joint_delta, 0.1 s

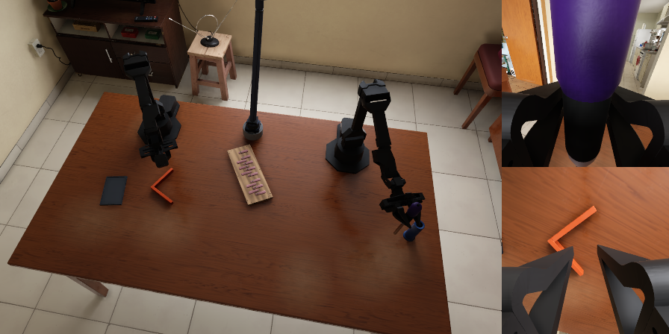R joints 27 -8 113 0 74 -3, 335 -330 148, 0 0 -100, -50 86 0, 26. L joints -20 -5 125 1 -30 -1, 525 644 280, 93 36 -1, 36 -93 0, 29. Camera 1114 200 1395, -54 -10 -83, -18 98 -1

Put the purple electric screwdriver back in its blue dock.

L450491502510510494490
